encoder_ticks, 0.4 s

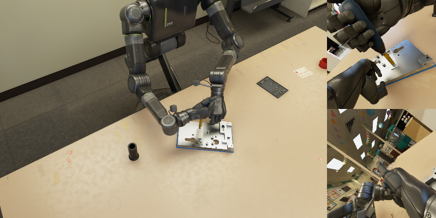R joints 39 17 -6 60 116 -87 5, 515 -123 200, -52 84 13, 85 51 8, 0, tips 68 94 79, 21 45 83, 5 39 79, -11 35 75, -28 44 77. L joints 56 5 -65 75 31 -60 33, 547 -105 36, 2 -9 -100, -86 51 -6, 6, tips 18 -32 107, 18 -61 108, 7 -44 74, -10 -40 66, -22 -39 60. Torso joints 272. Base. Camera 1072 -720 1057, -54 35 -77, 54 84 0
2488,2240,1974,2731,3371,1062,2107,0,68,94,79,21,45,83,5,39,79,-11,35,75,-28,44,77,2687,2099,1308,2898,2401,1365,2424,6,18,-32,107,18,-61,108,7,-44,74,-10,-40,66,-22,-39,60,272,0,0,2048

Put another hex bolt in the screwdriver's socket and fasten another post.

2486,2227,2005,2754,3343,1053,2137,0,64,96,80,21,43,77,5,39,71,-11,34,69,-29,44,75,2687,2100,1308,2901,2400,1364,2426,6,18,-32,107,18,-61,108,7,-44,73,-10,-40,66,-21,-39,59,272,0,0,2048
